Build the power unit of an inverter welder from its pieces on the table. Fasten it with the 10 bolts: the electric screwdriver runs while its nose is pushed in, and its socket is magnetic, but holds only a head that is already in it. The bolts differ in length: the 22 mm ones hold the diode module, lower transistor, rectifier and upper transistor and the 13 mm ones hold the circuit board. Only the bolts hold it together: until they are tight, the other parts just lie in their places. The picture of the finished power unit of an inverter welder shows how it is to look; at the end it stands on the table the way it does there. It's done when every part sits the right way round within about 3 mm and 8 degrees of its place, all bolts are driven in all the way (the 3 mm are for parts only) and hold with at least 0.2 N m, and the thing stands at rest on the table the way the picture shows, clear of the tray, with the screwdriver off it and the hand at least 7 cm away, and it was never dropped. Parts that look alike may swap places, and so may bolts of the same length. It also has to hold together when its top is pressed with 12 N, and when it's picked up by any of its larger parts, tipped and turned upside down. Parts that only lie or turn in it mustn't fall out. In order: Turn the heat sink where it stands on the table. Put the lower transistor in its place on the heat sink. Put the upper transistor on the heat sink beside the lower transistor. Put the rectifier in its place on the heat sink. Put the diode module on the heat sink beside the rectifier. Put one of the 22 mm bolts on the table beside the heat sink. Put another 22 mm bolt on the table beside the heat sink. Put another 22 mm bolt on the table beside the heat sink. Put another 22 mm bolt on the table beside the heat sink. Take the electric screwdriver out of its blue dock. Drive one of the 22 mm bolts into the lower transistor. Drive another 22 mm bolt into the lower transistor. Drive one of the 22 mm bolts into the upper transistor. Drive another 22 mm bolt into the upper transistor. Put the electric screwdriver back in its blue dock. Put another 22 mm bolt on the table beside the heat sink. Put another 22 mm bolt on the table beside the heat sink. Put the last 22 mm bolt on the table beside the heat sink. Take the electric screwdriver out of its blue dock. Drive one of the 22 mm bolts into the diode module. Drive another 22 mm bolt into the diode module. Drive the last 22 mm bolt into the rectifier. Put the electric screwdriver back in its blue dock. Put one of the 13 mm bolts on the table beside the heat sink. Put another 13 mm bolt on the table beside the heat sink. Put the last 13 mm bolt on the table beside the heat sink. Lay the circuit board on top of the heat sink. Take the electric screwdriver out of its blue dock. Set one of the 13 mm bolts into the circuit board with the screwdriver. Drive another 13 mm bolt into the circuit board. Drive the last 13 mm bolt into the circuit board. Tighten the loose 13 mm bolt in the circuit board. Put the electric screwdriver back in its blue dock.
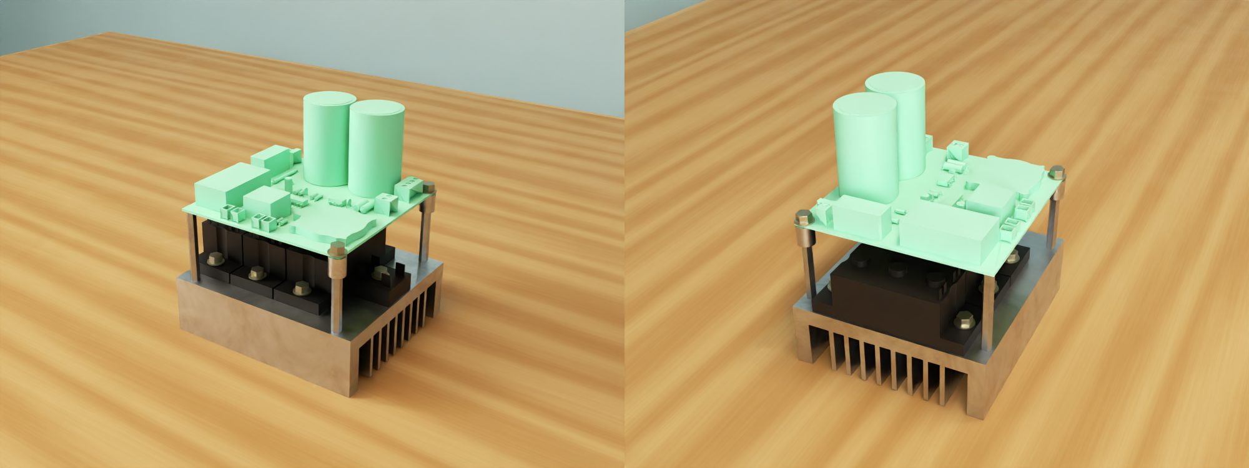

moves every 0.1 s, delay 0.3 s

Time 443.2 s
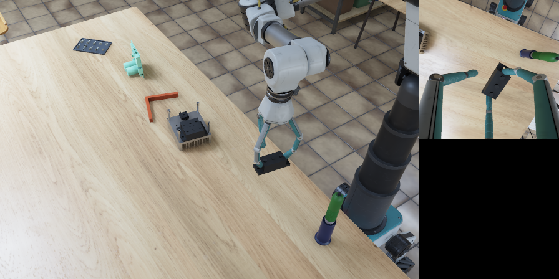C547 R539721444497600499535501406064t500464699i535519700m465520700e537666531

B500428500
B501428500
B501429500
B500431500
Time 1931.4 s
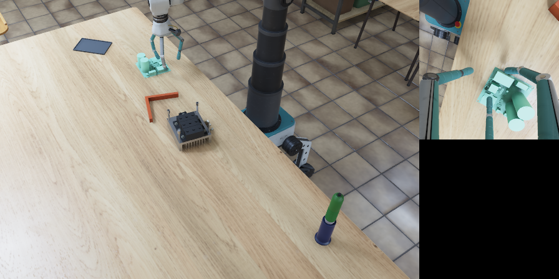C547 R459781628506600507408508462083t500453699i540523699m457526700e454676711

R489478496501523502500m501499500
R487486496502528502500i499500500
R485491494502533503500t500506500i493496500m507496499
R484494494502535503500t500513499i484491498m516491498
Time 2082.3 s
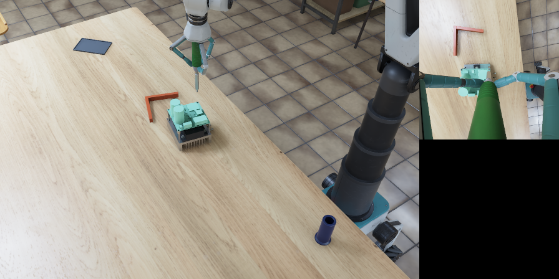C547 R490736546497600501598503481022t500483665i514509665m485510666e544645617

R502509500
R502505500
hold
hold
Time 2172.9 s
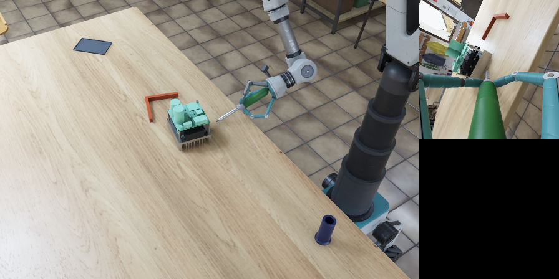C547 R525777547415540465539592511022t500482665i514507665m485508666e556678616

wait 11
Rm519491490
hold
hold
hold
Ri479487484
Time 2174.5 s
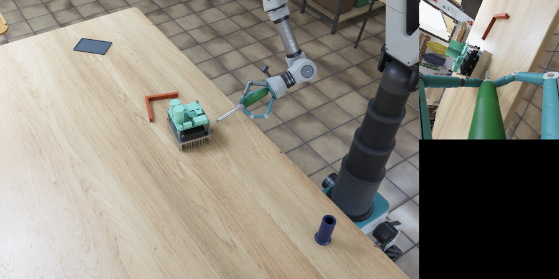C547 R525777547415540465539592511022t500482665i514507665m485508666e556678616

hold
hold
hold
hold
hold
hold
hold
hold
hold
hold
hold
hold
Rt500516491
hold
hold
hold
hold
Rm518491489
hold
hold
hold
hold
hold
hold
hold
hold
hold
hold
hold
hold
hold
hold
hold
hold
hold
hold
hold
hold
hold
hold
hold
hold
hold
hold
hold
Rm519490489
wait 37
R501497500
R500492499500500498500
R498485497502501496500
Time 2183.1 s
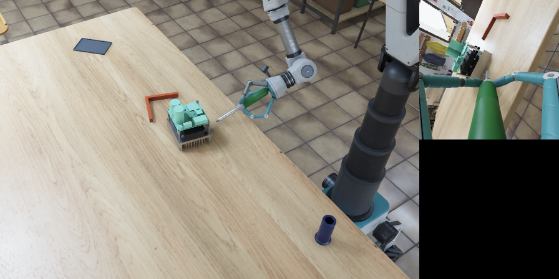C547 R525777547415540465539592511022t500482665i514507665m485508666e556678616

R495475493504503492500
R492464488507506489500
R487452483510509485500
R484444477514512483500
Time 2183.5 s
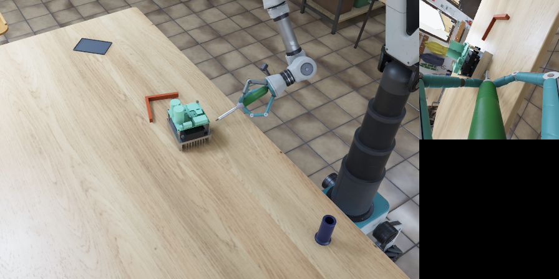C547 R524775547416542466541590511022t500482665i514507665m485508666e556677617

R481439472517514481500
R481438468520515481500e475486479
R481439467522516481500
R480442466521516481500
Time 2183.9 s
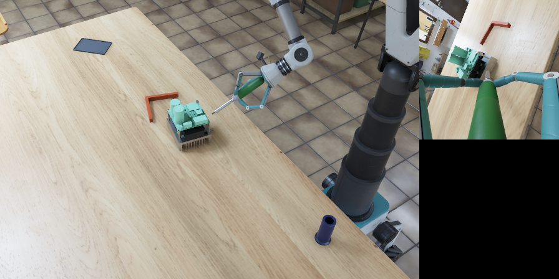C547 R519762543422559482557580516022t500482665i514507665m485508666e555666621

R476447467518515481500
R470454468512514481500
R462462469503513480500
R455471469496513479500
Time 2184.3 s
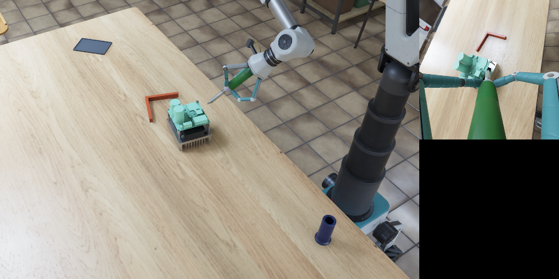C547 R512744535436576511576561520022t500482665i514507665m485508666e545663611

R448478469489513477500
R445483468484514476500
R443486469482514476500
R446487471483513478500e489488477
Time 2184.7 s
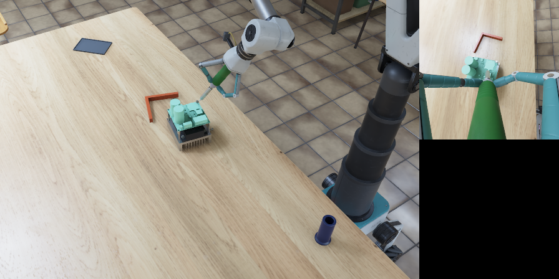C547 R500734526458588522591541510021t500482665i514507665m485508666e535658598

R454489474486511481500
R464491479489509485500
R476493485492506490500i480487485
R487495491495504494500
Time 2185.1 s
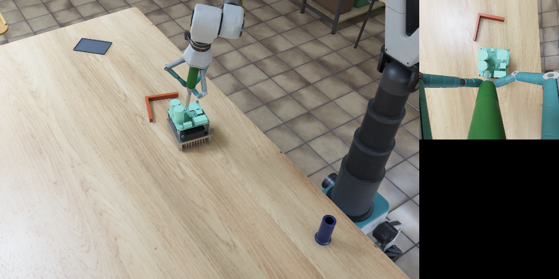C547 R483732515487599509598514489021t500482665i514507665m485508666e531653591

R495496496
hold
hold
hold
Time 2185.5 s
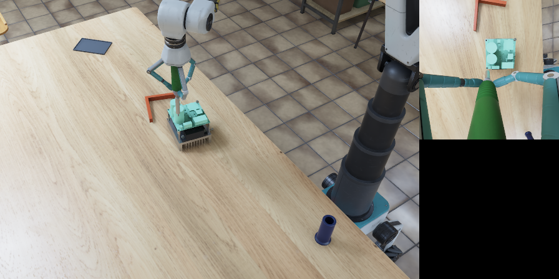C547 R476731510500600501598501481021t500482665i514507665m485508666e528652584

Rm519490488
hold
hold
hold
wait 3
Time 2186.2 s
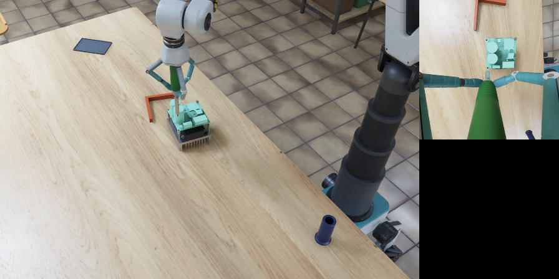C547 R476731510500600501598500481021t500482665i514507665m485508666e528652583

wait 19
Ri480488486
hold
hold
hold
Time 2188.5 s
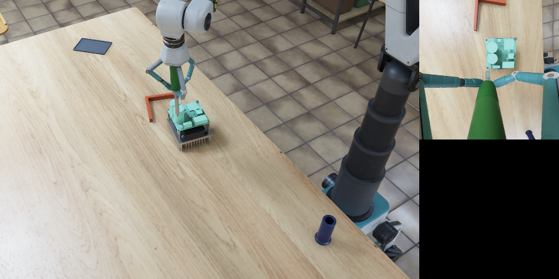C547 R476731510500600501598500481021t500482665i514507665m485508666e528652583

hold
hold
Rt500517490
hold
hold
hold
hold
hold
Ri480487486
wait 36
Ri480487487
hold
hold
hold
hold
hold
hold
hold
hold
hold
hold
hold
hold
hold
hold
Ri481487487
hold
Rm519490487
hold
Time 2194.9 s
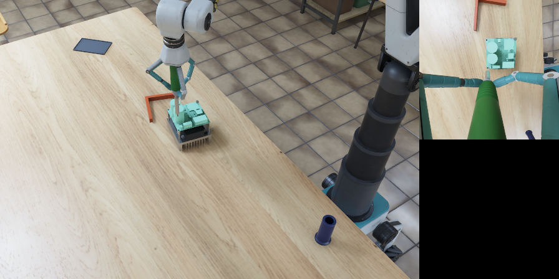C547 R476731510500600501598500481021t500482665i514507665m485508666e528652583

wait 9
R502501499
R502506499
R502516499
R503525498
R503529498499500501500
R503528498
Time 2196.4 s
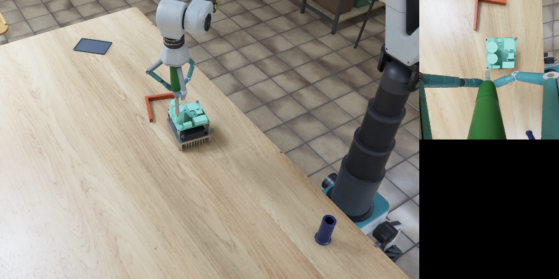C547 R476732510500600501598500481021t500482665i514507665m485508666e528652583

R503521499
R502513499
R502506500
hold
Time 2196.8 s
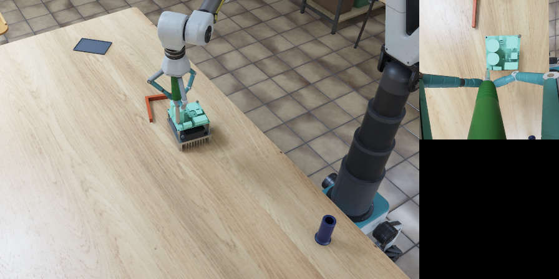C547 R476741509500600500598500481021t500482665i514507665m485508666e529656582

hold
hold
hold
hold
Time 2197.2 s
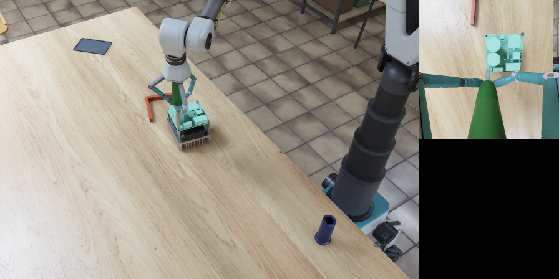C547 R476745509499600500598501481021t500482665i514507665m485508666e529658582

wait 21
Ri481488488
hold
hold
hold
hold
hold
hold
hold
hold
hold
Rm518489487
